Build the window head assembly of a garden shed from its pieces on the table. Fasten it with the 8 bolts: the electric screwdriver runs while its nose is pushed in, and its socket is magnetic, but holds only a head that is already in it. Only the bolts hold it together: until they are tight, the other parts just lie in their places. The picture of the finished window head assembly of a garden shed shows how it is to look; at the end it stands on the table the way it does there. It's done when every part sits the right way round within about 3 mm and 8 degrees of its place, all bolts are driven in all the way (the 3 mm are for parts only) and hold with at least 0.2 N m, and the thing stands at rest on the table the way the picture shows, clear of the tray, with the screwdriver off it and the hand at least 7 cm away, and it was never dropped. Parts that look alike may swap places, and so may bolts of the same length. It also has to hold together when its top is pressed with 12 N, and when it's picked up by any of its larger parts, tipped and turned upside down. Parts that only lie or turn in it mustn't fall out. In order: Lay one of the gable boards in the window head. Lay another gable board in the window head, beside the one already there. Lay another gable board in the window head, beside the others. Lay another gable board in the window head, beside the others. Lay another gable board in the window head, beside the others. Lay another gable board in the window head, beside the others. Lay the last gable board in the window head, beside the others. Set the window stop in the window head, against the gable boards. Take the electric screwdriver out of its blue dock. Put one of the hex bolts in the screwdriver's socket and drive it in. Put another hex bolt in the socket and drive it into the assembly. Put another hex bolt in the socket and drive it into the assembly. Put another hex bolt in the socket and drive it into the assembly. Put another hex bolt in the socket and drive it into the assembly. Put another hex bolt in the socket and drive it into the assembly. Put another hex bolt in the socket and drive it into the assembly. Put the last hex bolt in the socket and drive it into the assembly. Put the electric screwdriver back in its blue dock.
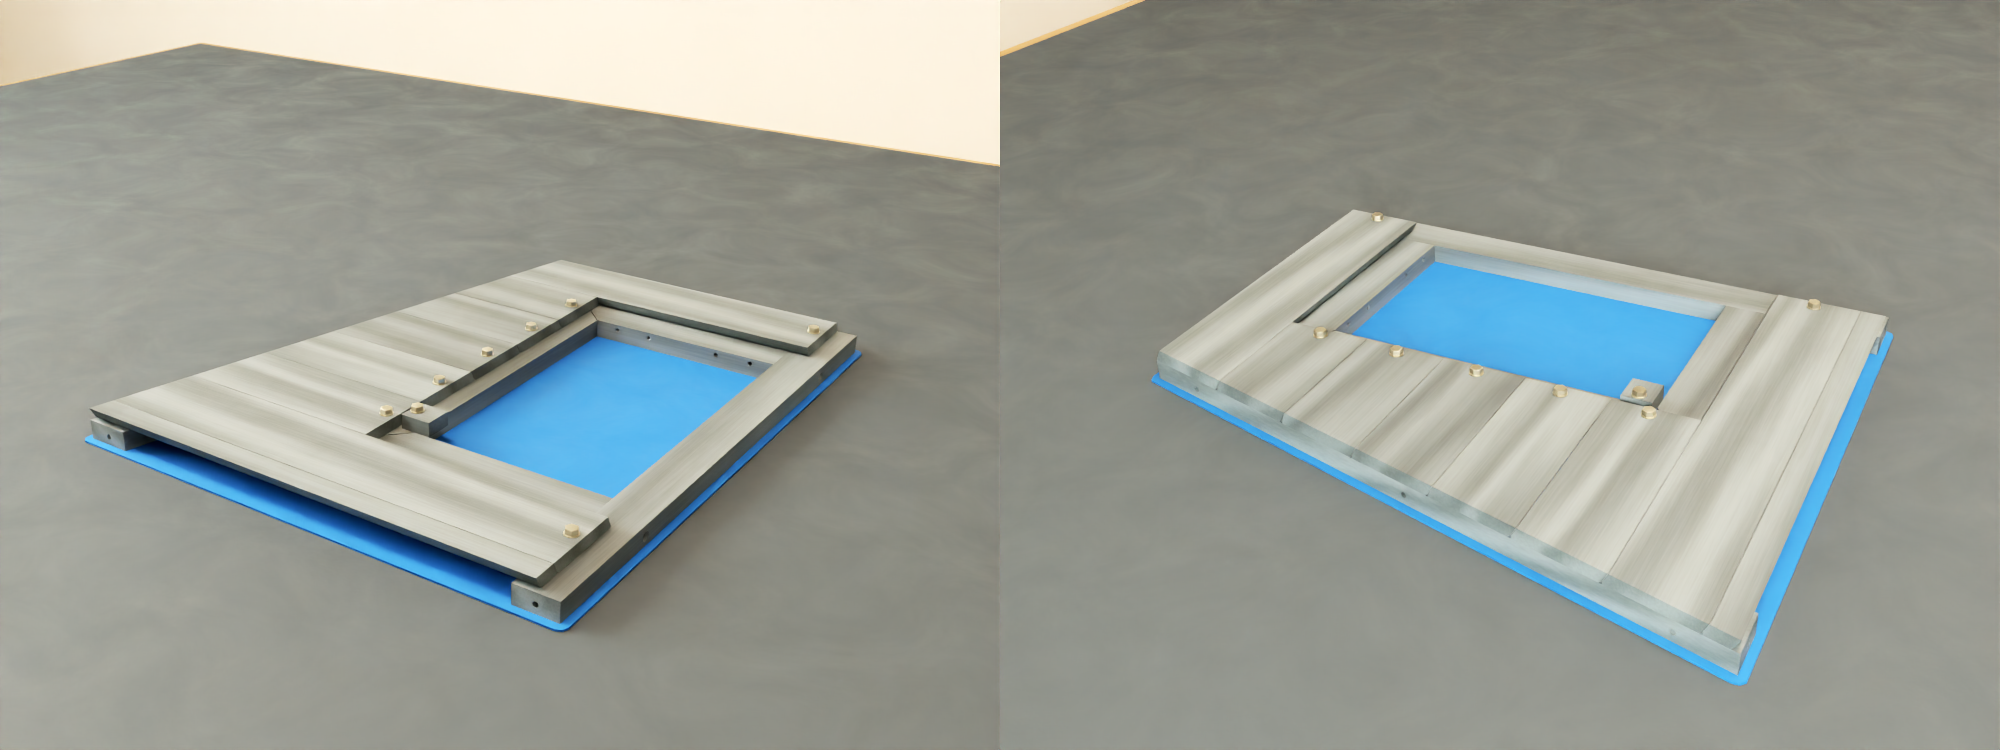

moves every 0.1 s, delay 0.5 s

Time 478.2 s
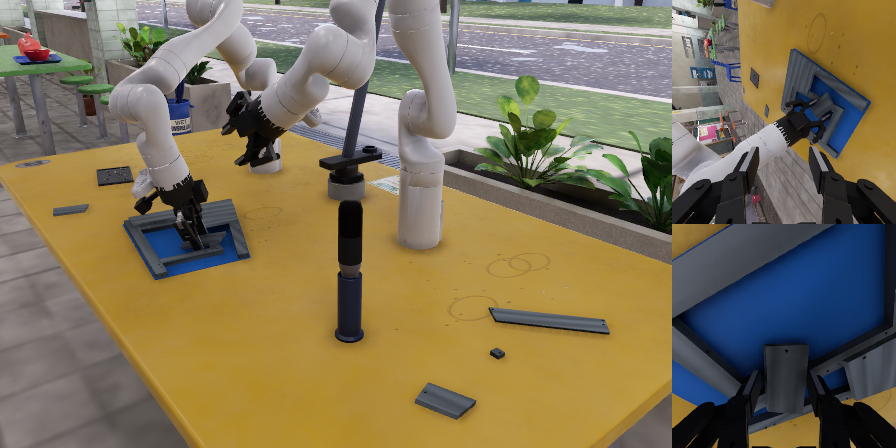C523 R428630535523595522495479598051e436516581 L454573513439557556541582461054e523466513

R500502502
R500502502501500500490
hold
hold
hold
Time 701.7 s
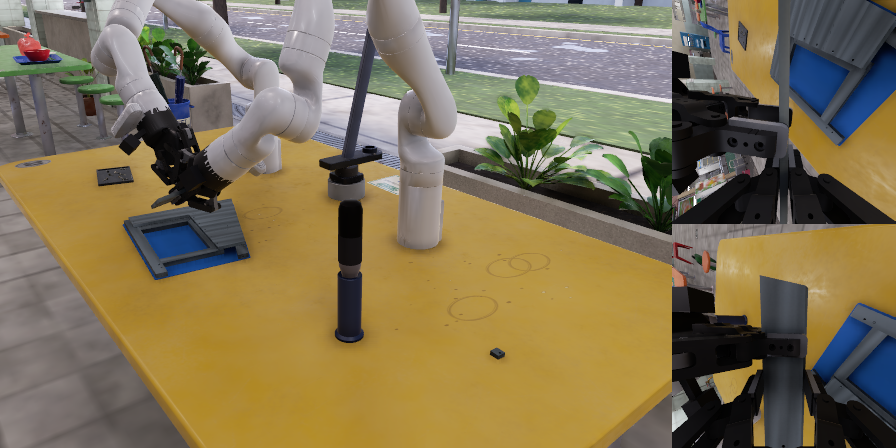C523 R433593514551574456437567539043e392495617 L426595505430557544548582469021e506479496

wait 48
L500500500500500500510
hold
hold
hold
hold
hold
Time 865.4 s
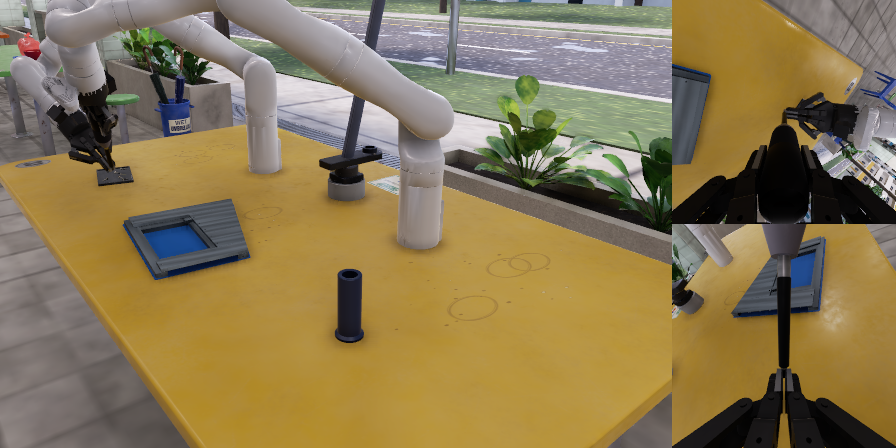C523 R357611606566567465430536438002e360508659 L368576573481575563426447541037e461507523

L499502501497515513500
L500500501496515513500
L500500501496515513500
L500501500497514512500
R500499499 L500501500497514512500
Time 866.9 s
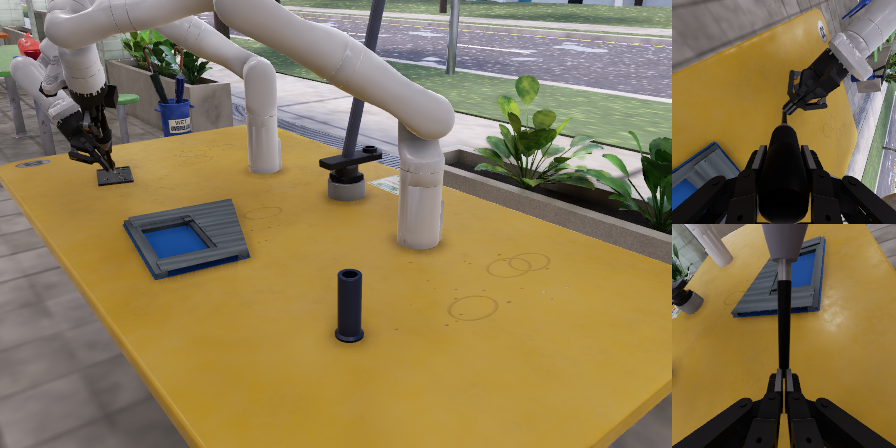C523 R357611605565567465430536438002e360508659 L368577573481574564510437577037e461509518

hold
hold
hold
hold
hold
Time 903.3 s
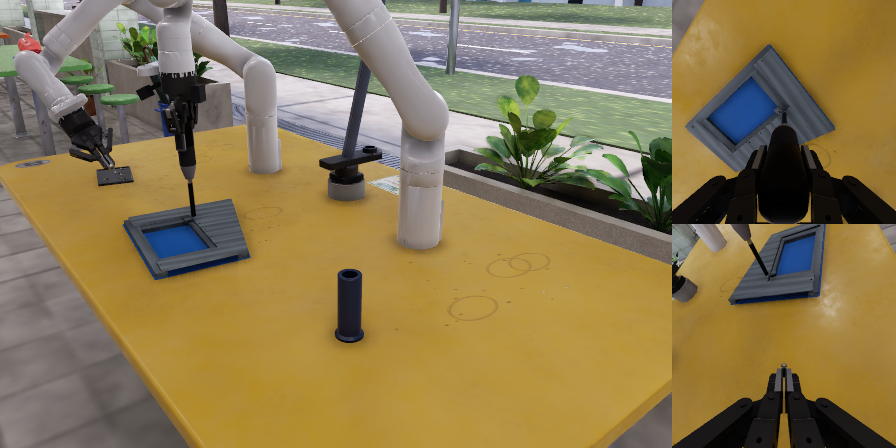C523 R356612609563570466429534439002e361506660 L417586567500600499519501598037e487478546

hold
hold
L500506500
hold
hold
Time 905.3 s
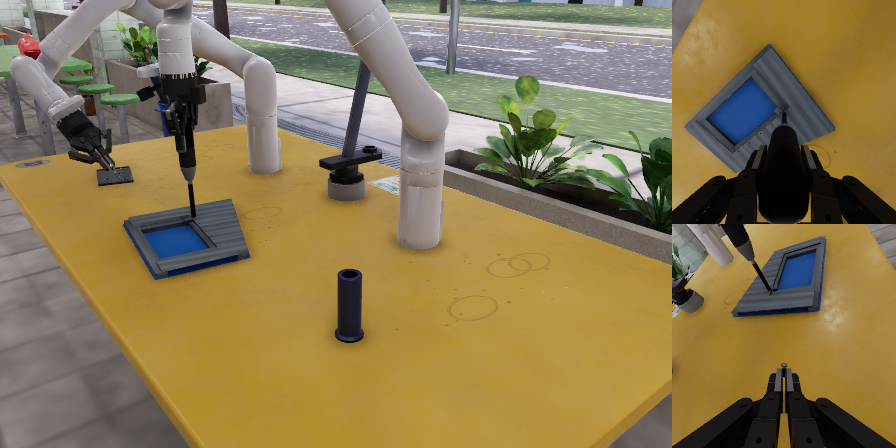C523 R357611605565567465430536438002e360508659 L417586567500600499519501598037e487478546

L500505500500501500500
hold
L501505499
hold
hold
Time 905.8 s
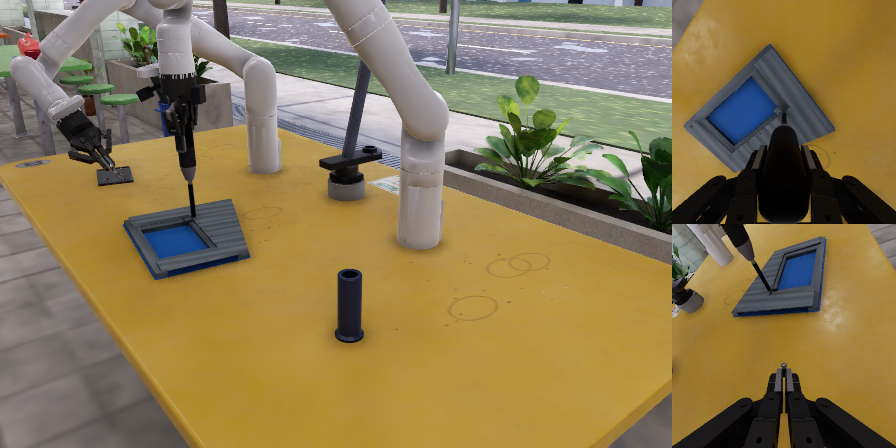C523 R357611605565567465430536438002e360508659 L417587567500600500518500598037e487478546

hold
hold
hold
hold
hold
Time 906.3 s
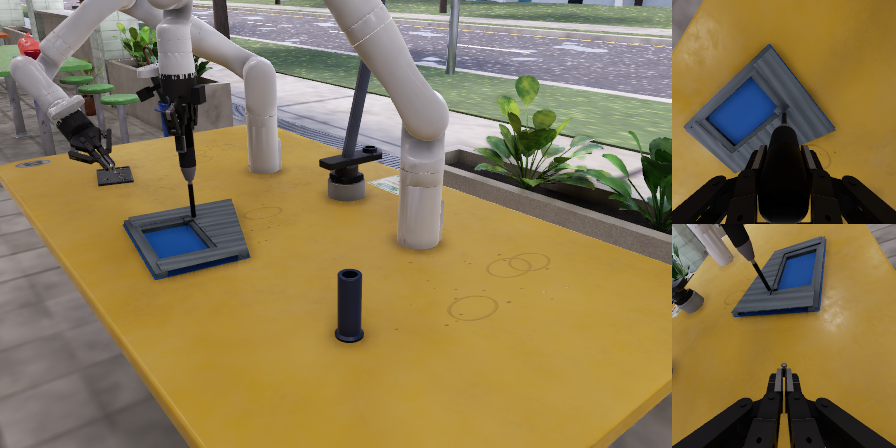C523 R357611605565567465430536438002e360508659 L417587567500600500518500598037e487478546

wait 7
L501502500
L501499500
L501498500500499500500
L500498500
L500497500500498500500
L500495500500498500500
L500493500500498500500
L500492500
L499493500500499500500
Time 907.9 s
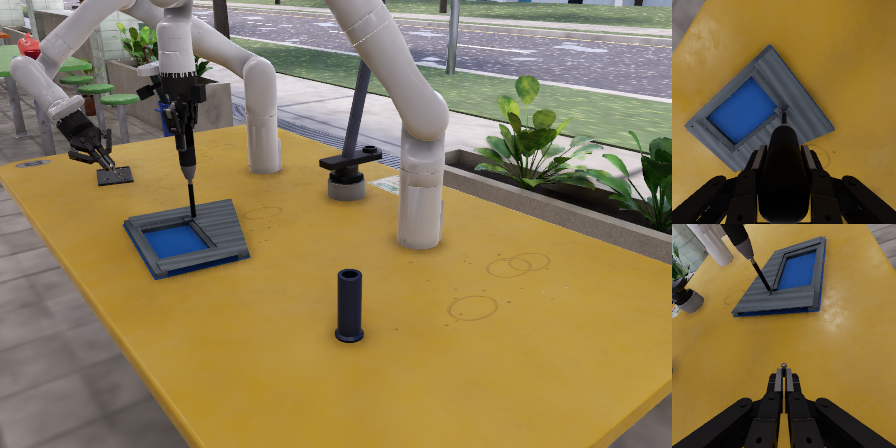C523 R357611605565567465430536438002e360508659 L417586567500600500517500598037e487478546

L500495500
L500493500
L500492500
hold
hold
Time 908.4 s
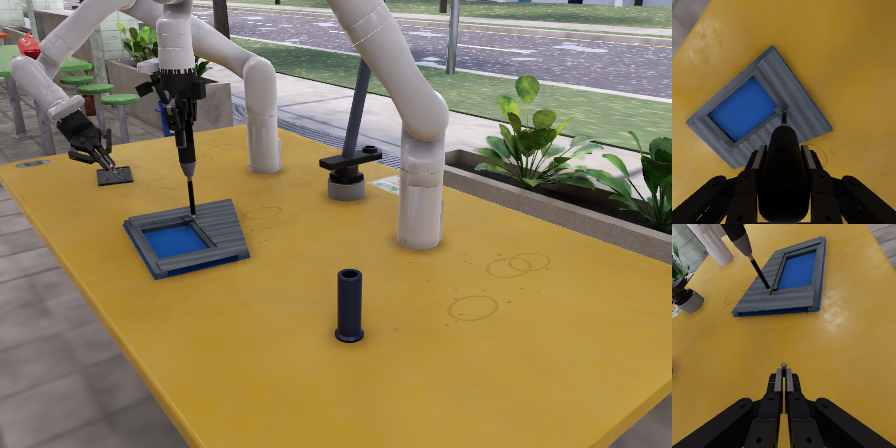C523 R357611605565567465430536438002e360508659 L417584567500600500514500599037e488477546

hold
hold
hold
hold
hold
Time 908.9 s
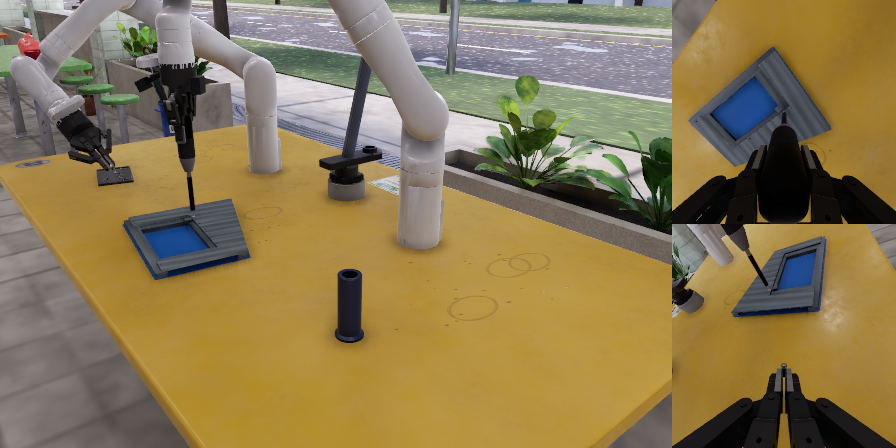C523 R357611605565567465430536438002e360508659 L417581567500600500514500599037e489477546

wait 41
L500497500
L499490500500499500500
L496483500502497500500
L484482499507490501500
L472487498512482502500
L464491497517476501500
L459492498519473501500
L457492497520473500500
L457492498521473498500
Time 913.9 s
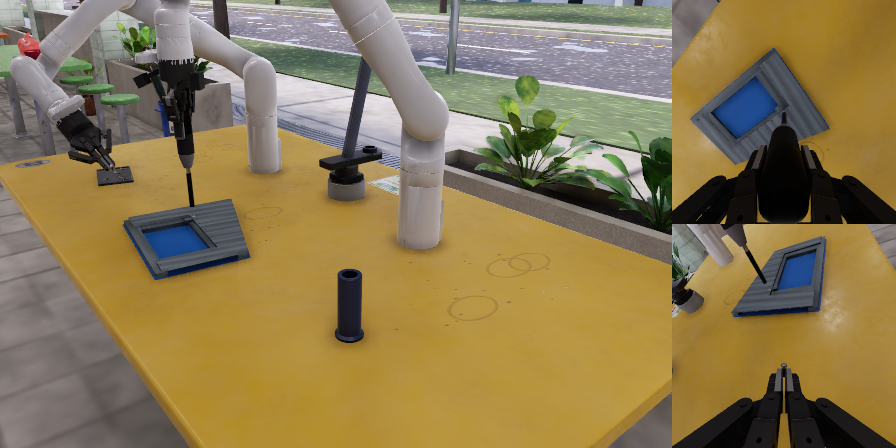C523 R357611605565567465430536438002e360508659 L416577567499600502511498599037e489477545

L457492498522474496500
L458492498522475494500
L459493498522477493500
L461494499521479493500
L468502504516484494500
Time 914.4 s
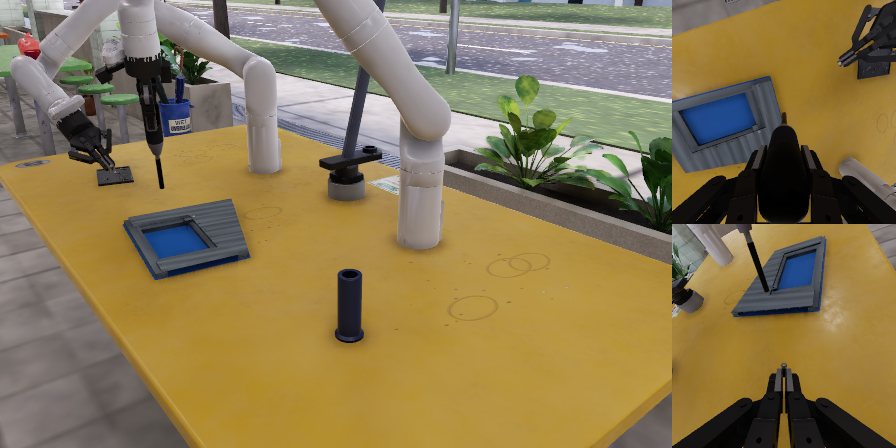C523 R357611605565567465430536438002e360508659 L396572566491595531467468589037e478485534

L477508510511489495500
L487510513506495498500
L494508510503498500500
L498504505
hold
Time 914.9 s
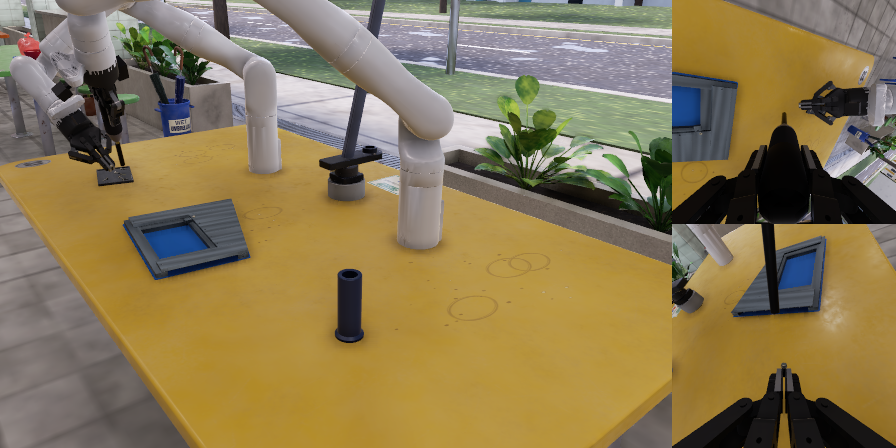C523 R357611605565567465430536438002e360508659 L374569566483579559431448550037e464502522

hold
L500498500
hold
hold
hold
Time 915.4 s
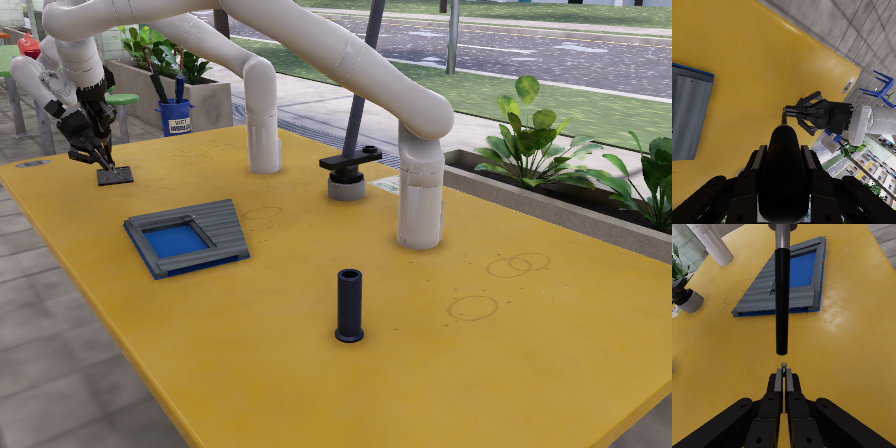C523 R357611605565567465430536438002e360508659 L369574570481574564426447540037e462506522

hold
hold
hold
hold
hold
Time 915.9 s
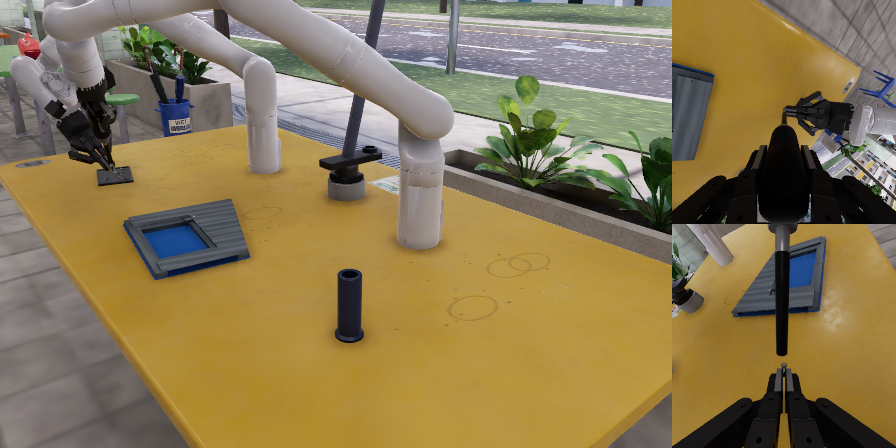C523 R357611605565567465430536438002e360508659 L369574570481574564426447540037e462506523

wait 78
L500501500
L499503502
L498504503
L498503503
L499502502
L499501501
L500501502
L500501502
L500501502
L499500501
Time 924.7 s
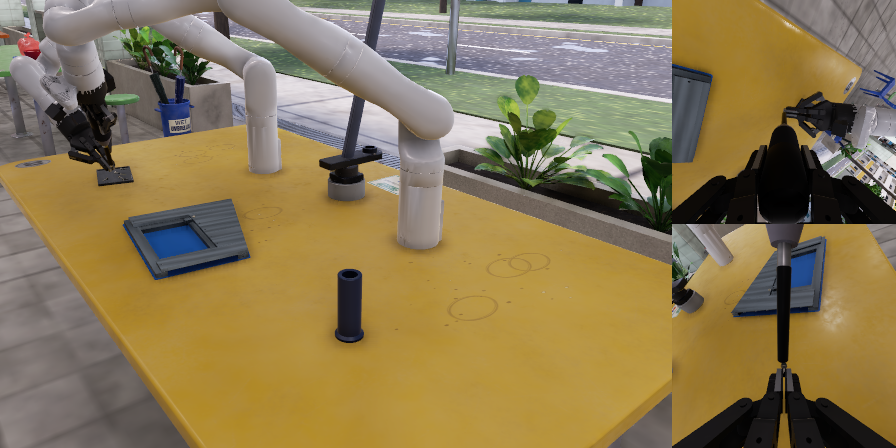C523 R357611605565567465430536438002e360508659 L368575571481574564426447540037e461507523

R500499499
L500500501
hold
hold
hold
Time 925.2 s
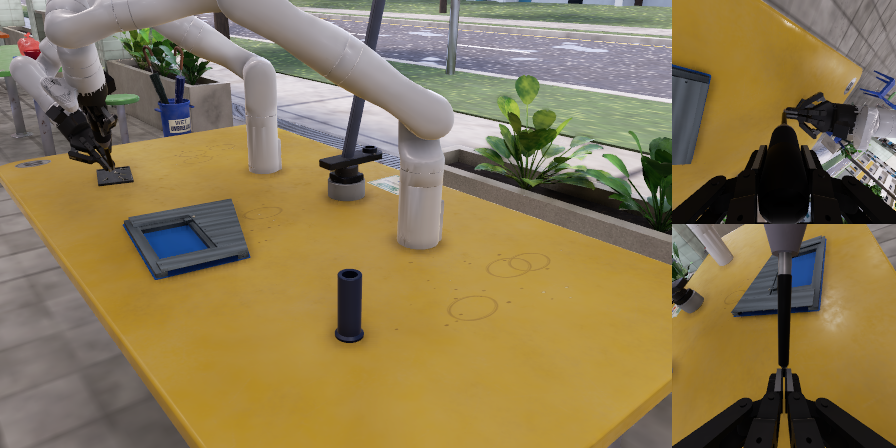C523 R357611606565567465430536438002e360508659 L368576572481575564426447540037e461507524

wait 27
L500501501500503503500
L500501501498509508500
L499501501497513511500
L499501502497515512500
L500502502497515513500
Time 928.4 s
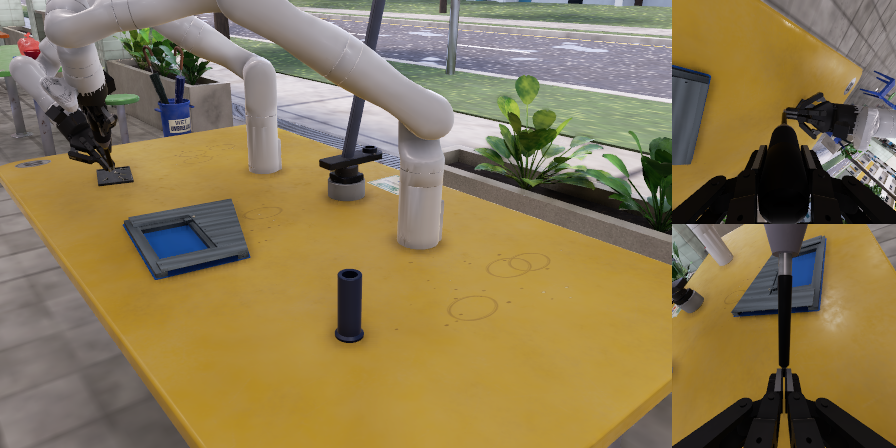C523 R357611605565567465430536438002e360508659 L368576572481575564426447540037e461507524

L500501502497515513500
L500501502497515513500
L500501502496515513500
L500501502497514513500
L500500501497514512500
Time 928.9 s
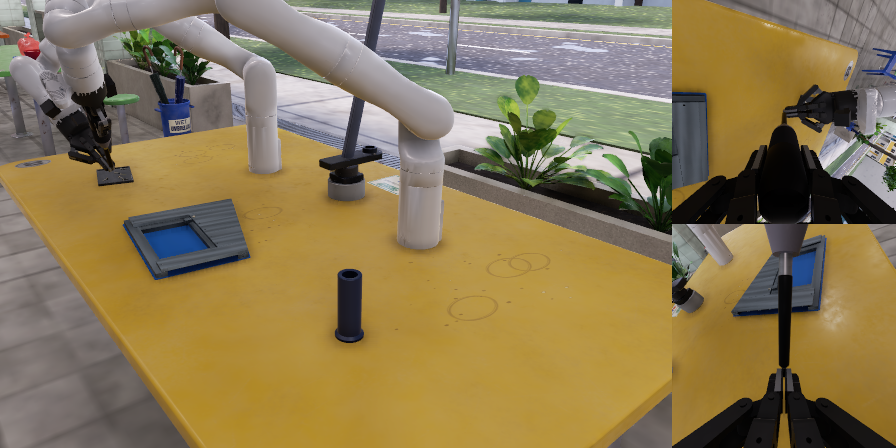C523 R357611606565567466430536438002e360508659 L368577572481574564448437558037e461508522

L500501501497515512500
L500500501496515513500
L500500501496514512500
L500500500497514512500
L500501500497515512500
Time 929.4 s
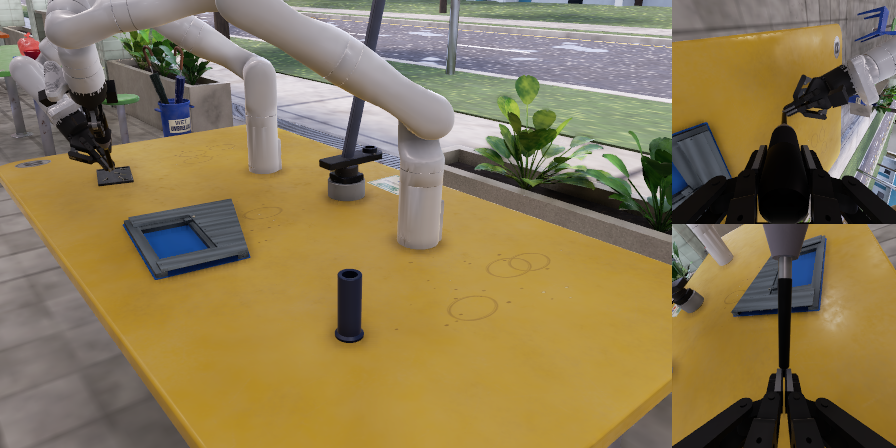C523 R357611606565567466430536438002e360508659 L368577573481574564481433572037e461508521

L500501500497515513500
L501500501497510509500
L501500501499502502500
L500500501501498497500
R500499500 L500501501501498498500
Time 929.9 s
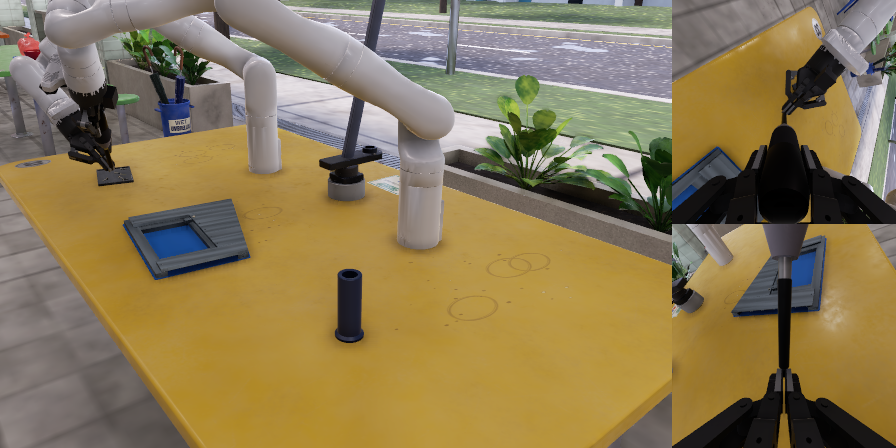C523 R357611605565567465430536438002e360508659 L368577573481574564517438577037e461508519

hold
hold
hold
hold
hold
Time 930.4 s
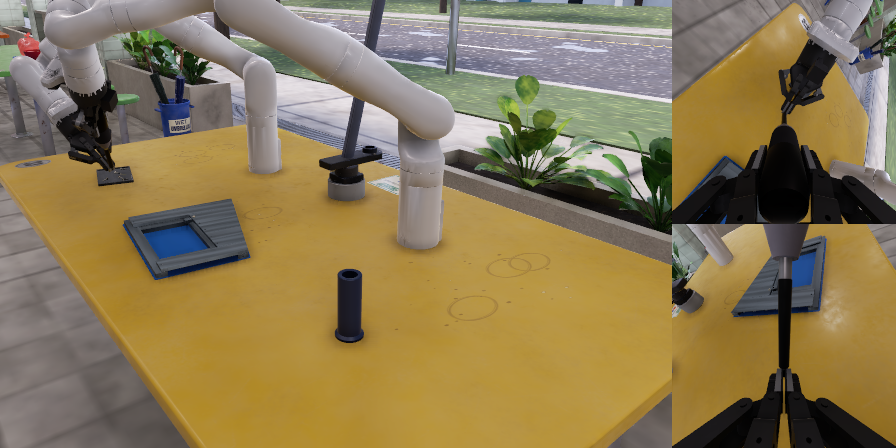C523 R357611605565567466430536438002e360508659 L368577573481574564526440576037e461508518

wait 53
R500500499500501499505
hold
hold
hold
hold
hold
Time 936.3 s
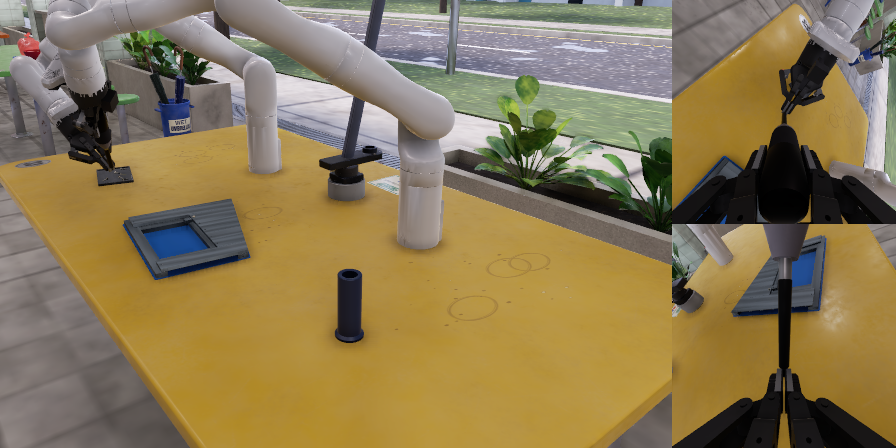C523 R357611605565567465430536438002e360508659 L368577573480574564526441576037e461508519

hold
R500500501
hold
hold
L500498499
R496496502 L502493495500500500500
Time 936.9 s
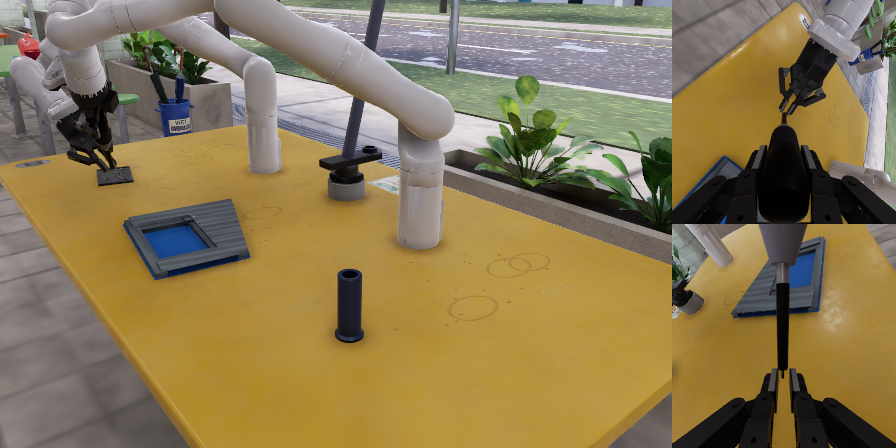C523 R357611605566567465430536438011e360508659 L368577573481574564525441576037e461508519

R491491505501500500500 L505487490499500499500
R485488514506504502500 L516484486494500498500
R483489521512510502500 L530487487488500497500
R488496524518516504500 L543493492483500495500
R497507526522520505500 L550499494479500494500
R501510525523523506500 L554502494477500493500
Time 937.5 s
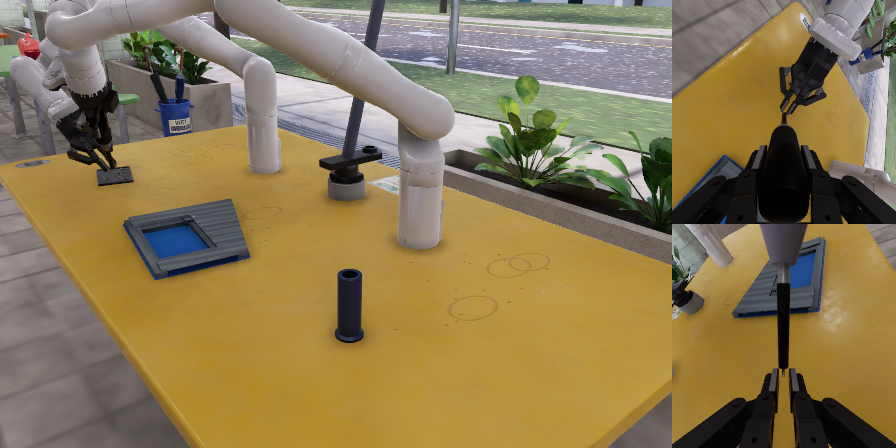C523 R356610606566567465430536438011e360508660 L369576572481575564525441577037e462507519

R500511528523525506500 L554501494477500492500
R500510527522525507500 L552500494477500492500
R501511527521526509500e531474484 L549501495478500493500
R501510527519527510500 L541506496482500494500
R501509527517527510500 L530511496487500496500
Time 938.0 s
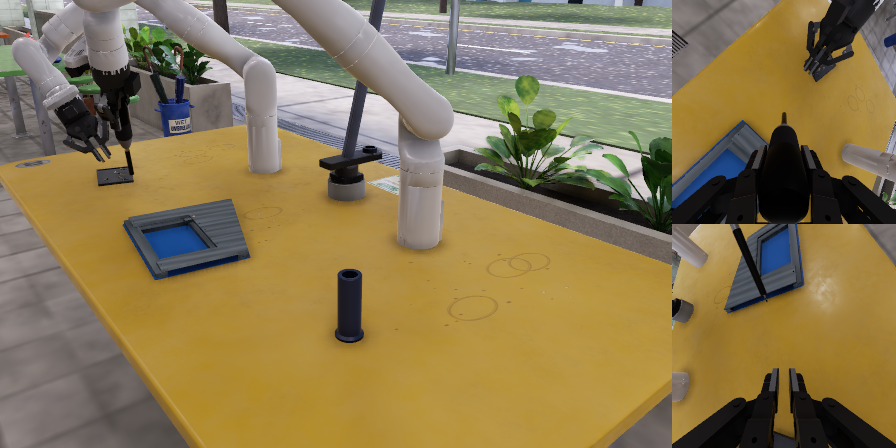C523 R351608617553580471416546471011e369496659 L388573567487590541521462590037e477486530

R501509527516528511500 L517515497492500497500
R501509526514528512500 L507513499
R501509525512528512500 L502508500
R501510524511526511500
R501513519508521510500
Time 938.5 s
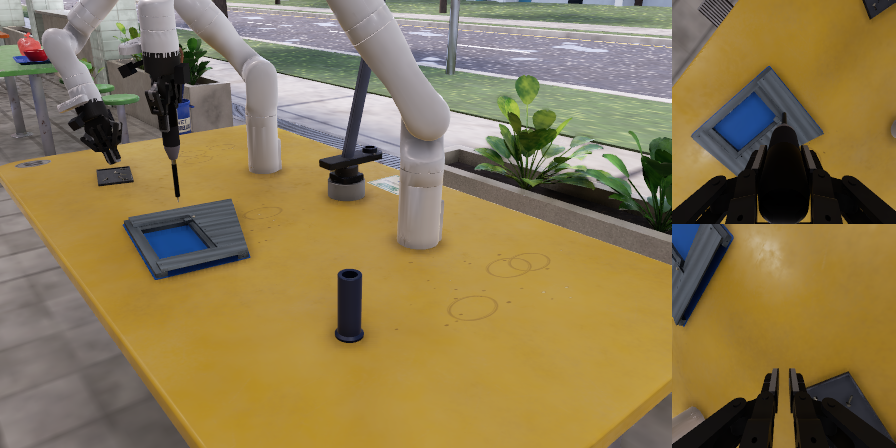C523 R352614632530594483411534531011e384483652 L413575564498600505518495598037e489476544

R500517514506516508500
R500517508504509505500
R501515502502503502500
R500509501
hold
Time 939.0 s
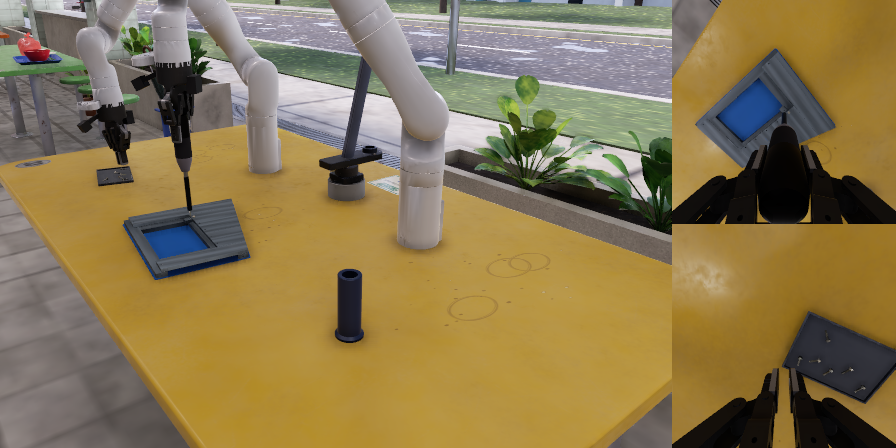C523 R352620646506600496435507576011e395477646 L416580564500600500518500598037e489477546

hold
hold
hold
hold
hold
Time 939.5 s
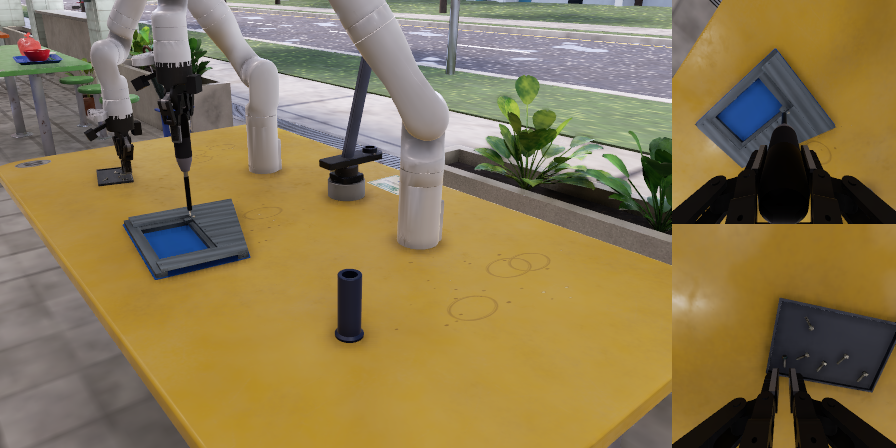C523 R352627649500600500445500583011e393479643 L416580564499600500518500598037e489477546

hold
hold
hold
hold
hold
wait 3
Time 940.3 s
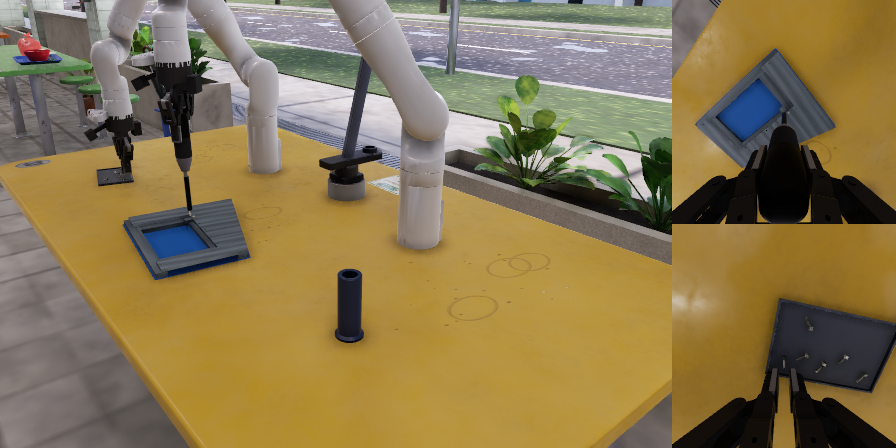C523 R352626649500600500444500583011e393479643 L416580564499600500518500598037e489477546

hold
hold
hold
hold
hold
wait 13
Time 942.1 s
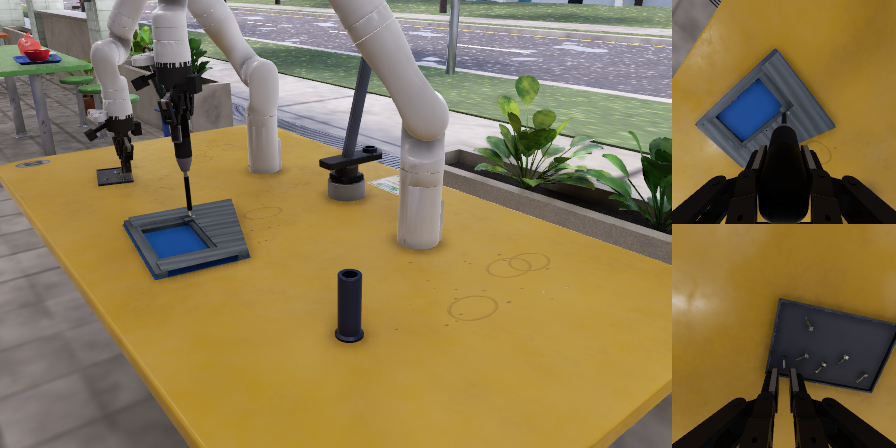C523 R352627649500600500444500583011e393479643 L416580564499600500518500598037e489477546

hold
hold
hold
hold
hold
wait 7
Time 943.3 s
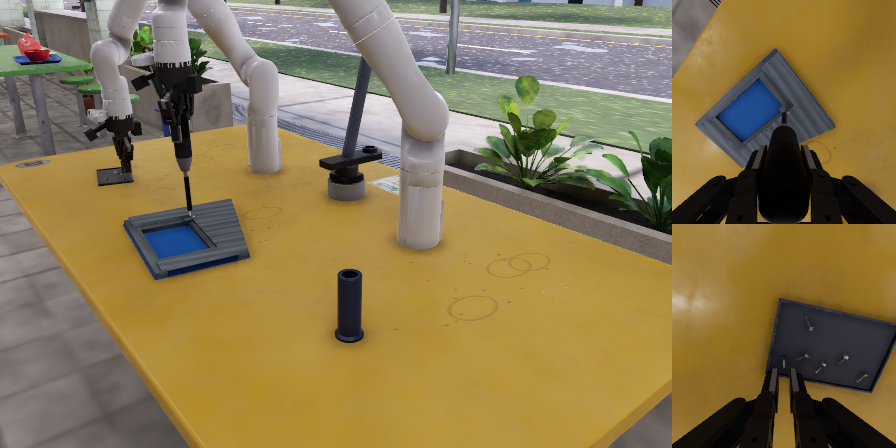C523 R352627649500600500444500583011e393479643 L416580564499600500518500598037e489477546

hold
hold
hold
hold
hold
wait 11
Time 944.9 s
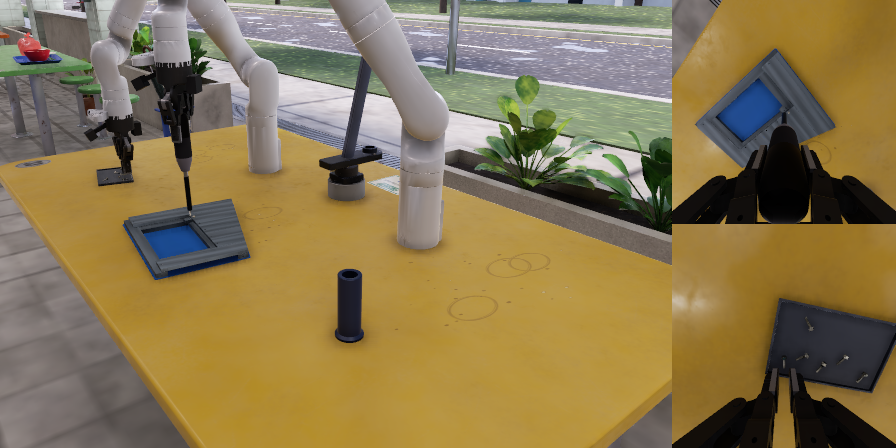C523 R352627649500600500444500583011e393479643 L416580564499600500518500598037e489477546

hold
hold
hold
hold
hold
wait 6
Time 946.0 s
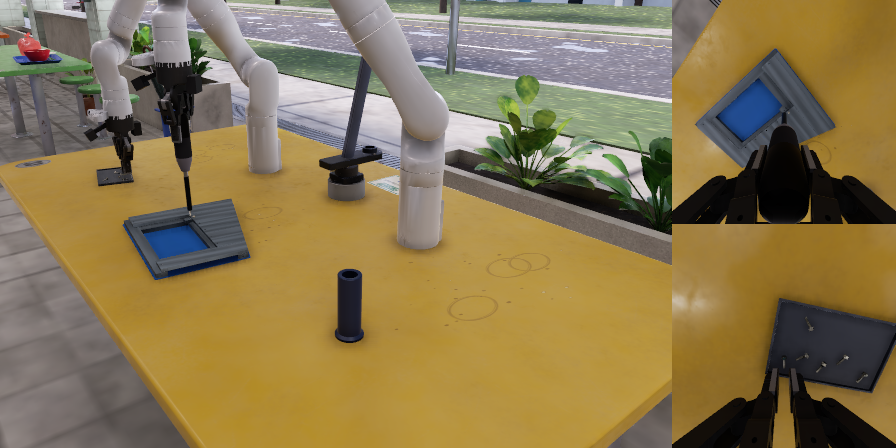C523 R352627649500600500444500583011e393479643 L416580564499600500518500598037e489477546

hold
hold
hold
hold
hold
hold
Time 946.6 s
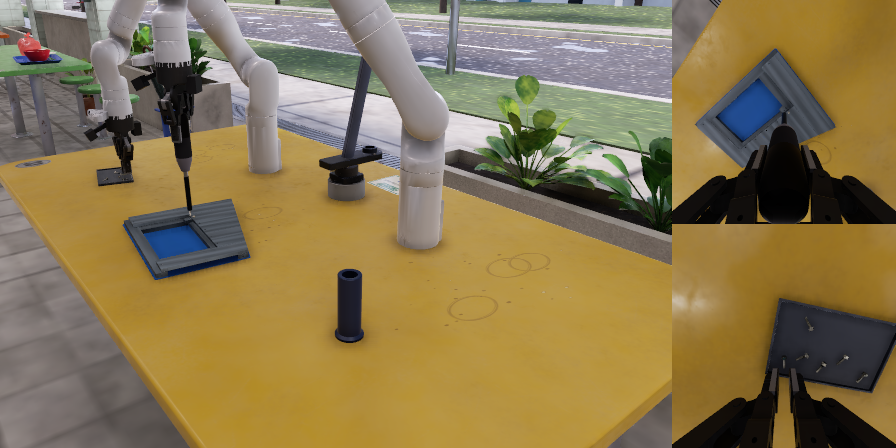C523 R352627649500600500444500583011e393479643 L416580564499600500518500598037e489477546

hold
hold
hold
hold
hold
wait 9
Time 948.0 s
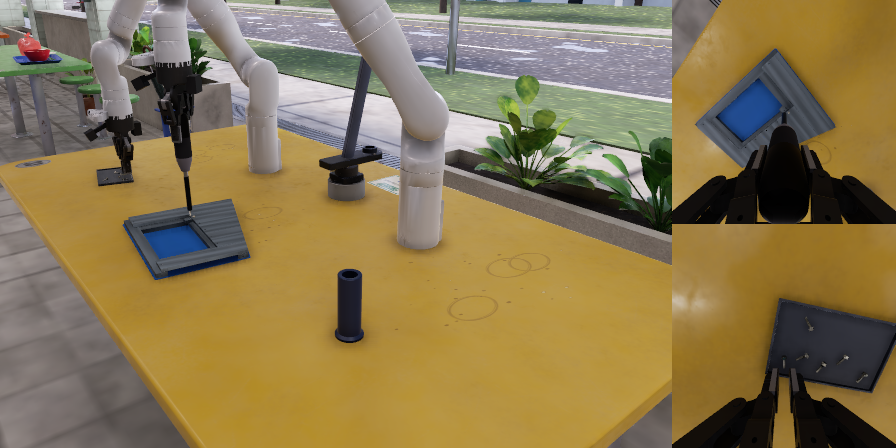C523 R352627649500600500444500583011e393479643 L416580564499600500518500598037e489477546

hold
hold
hold
hold
hold
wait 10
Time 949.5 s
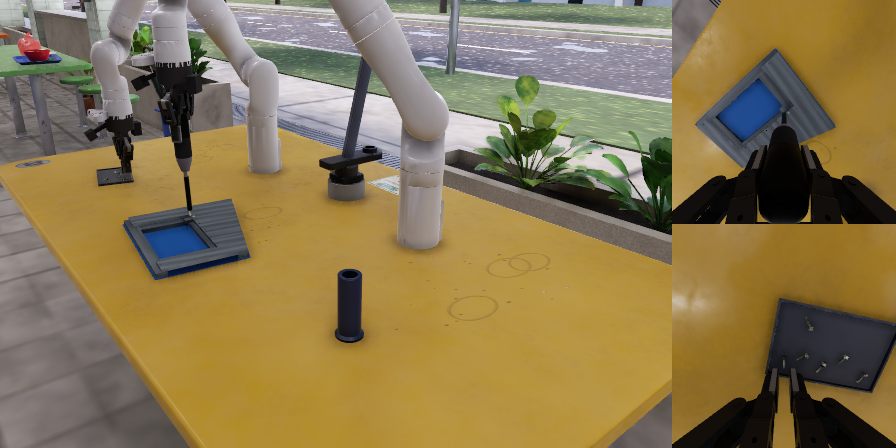C523 R352627649500600500444500583011e393479643 L416580564499600500518500598037e489477546

hold
hold
hold
hold
hold
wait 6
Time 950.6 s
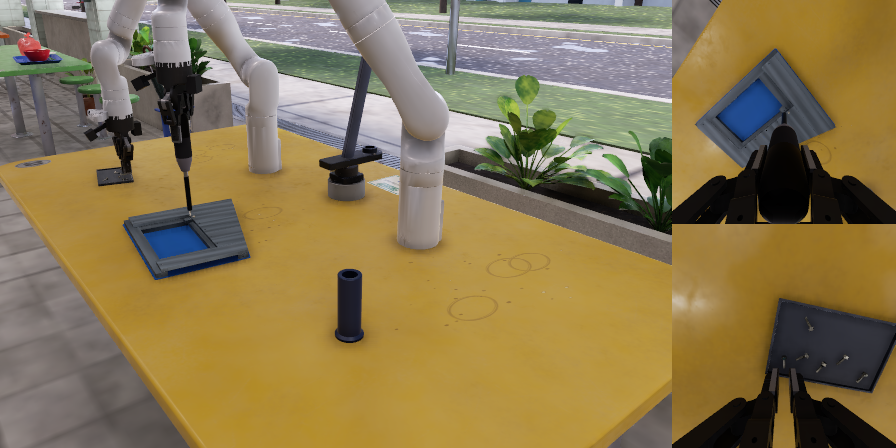C523 R352627649500600500444500583011e393479643 L416580564499600500518500598037e489477546

hold
hold
hold
hold
hold
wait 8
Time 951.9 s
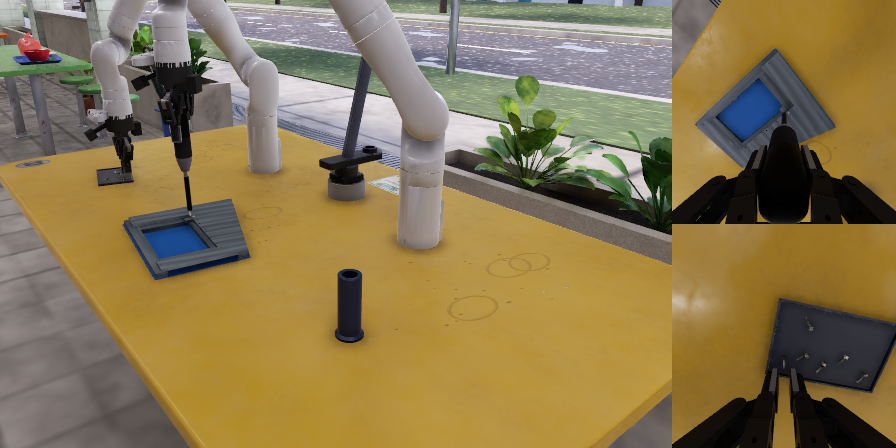C523 R352627649500600500444500583011e393479643 L416580564499600500518500598037e489477546

hold
hold
hold
hold
hold
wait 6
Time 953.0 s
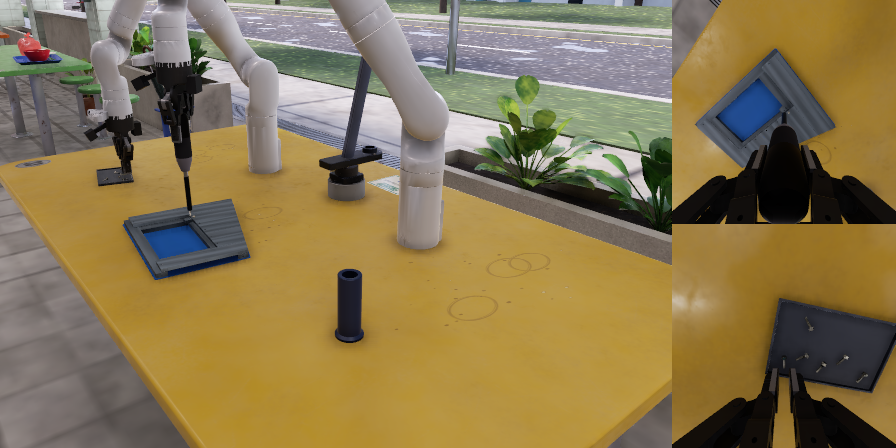C523 R352627649500600500444500583011e393479643 L416580564499600500518500598037e489477546

hold
hold
hold
hold
hold
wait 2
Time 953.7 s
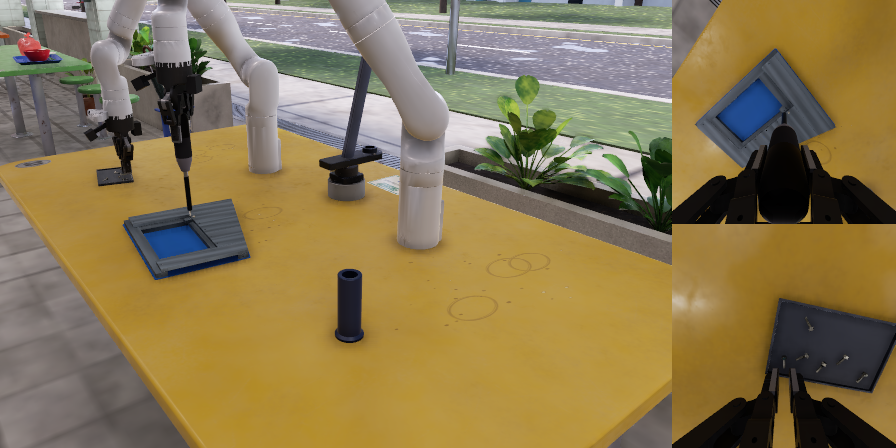C523 R352627649500600500444500583011e393479643 L416580564499600500518500598037e489477546

hold
hold
hold
hold
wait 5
R499503499
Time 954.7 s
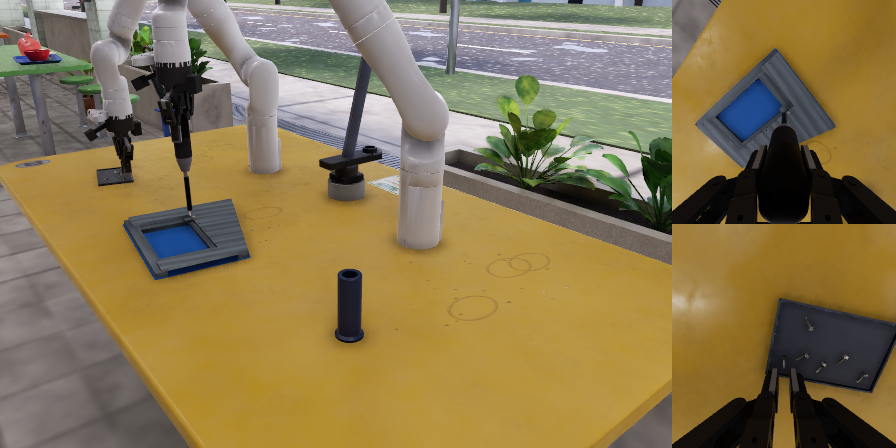C523 R352627649500600500444500583011e393479643 L416580564499600500518500598037e489477546

R497507498 L499499500
R496508498
R498505498500500501500 L499500500
R500503499 L499501501
R500503500 L499501501
R499503500
